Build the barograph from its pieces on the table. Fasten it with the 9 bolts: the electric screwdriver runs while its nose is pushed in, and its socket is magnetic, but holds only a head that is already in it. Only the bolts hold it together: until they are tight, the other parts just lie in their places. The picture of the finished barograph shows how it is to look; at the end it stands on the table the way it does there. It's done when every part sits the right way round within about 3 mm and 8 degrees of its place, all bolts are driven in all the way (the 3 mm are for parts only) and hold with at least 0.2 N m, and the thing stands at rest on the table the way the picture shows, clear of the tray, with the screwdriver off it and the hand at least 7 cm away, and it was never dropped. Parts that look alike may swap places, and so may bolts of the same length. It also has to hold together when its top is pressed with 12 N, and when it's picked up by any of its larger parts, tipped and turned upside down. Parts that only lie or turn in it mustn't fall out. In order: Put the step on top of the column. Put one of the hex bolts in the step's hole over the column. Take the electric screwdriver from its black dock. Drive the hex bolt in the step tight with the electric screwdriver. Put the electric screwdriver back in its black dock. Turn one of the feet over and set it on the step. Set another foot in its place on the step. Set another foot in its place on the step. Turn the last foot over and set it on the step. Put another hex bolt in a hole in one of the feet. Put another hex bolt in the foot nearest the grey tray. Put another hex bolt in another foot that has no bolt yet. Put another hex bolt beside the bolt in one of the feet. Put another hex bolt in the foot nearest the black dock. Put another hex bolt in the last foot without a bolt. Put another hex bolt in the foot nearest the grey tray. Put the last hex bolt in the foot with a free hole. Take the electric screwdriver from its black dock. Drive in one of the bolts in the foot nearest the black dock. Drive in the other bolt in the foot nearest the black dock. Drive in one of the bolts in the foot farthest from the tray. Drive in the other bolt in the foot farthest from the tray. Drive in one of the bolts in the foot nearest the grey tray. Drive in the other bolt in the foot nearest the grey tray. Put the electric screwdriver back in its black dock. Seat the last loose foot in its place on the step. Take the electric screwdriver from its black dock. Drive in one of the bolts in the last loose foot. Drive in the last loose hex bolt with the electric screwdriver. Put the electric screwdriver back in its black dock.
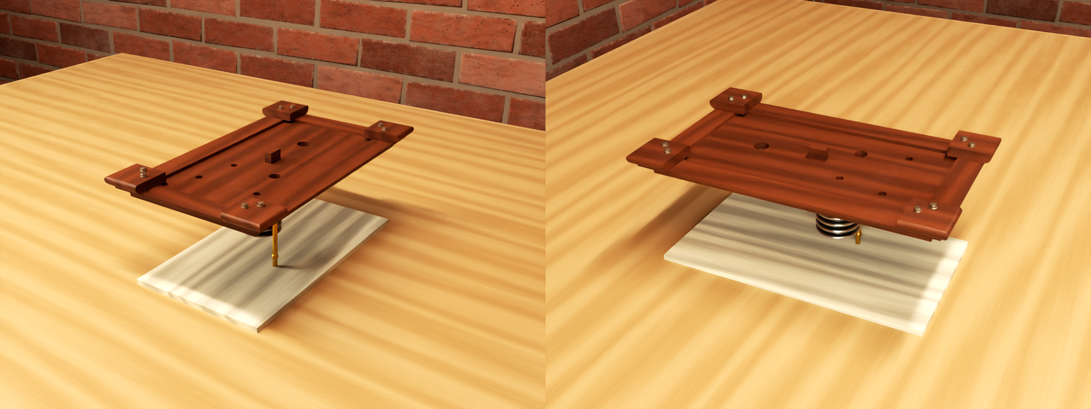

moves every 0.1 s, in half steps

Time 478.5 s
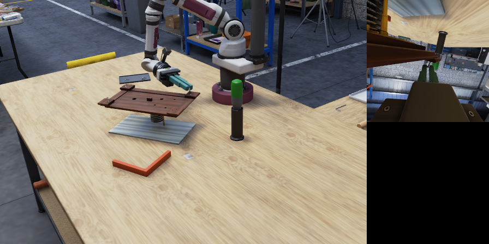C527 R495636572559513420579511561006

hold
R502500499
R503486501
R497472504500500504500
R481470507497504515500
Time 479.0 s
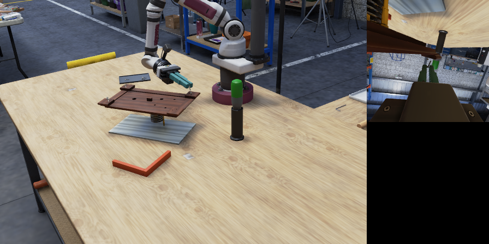C527 R496634572559515421579511561006

R464480514494506528500
R438492525492510547500
R415500532491510563500
R405504537494508572500
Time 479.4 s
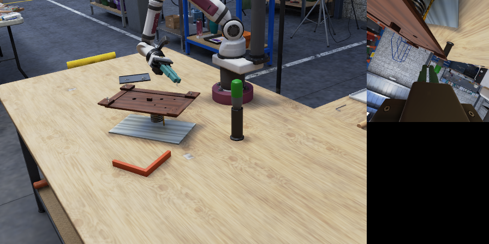C527 R485630576549526417576536555006

R404508544500506574500
R405510551504504574500
R405512560509500572500
R408510567515496569500
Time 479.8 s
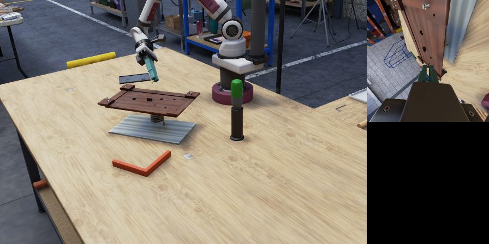C527 R462632588523549416543572554006

R416510569519492564500
R424510576523488558500
R430514583525486554500
R433516590528484551500
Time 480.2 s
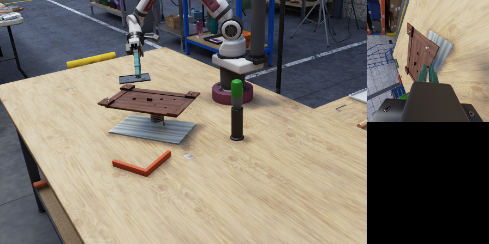C527 R447634603506565425509575566006

R438518594530482545500
R442522599532482540500
R448526600533480535500
R457532600532478528500
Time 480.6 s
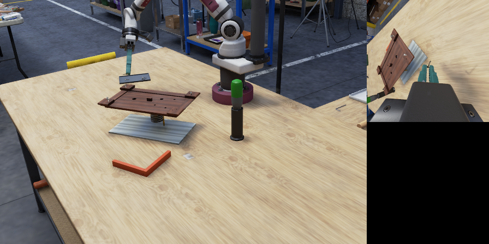C527 R434638623492580440477557579006

R464534601532476524500
R468532604533476521500
R473528606534476519500
R483530607532474515500
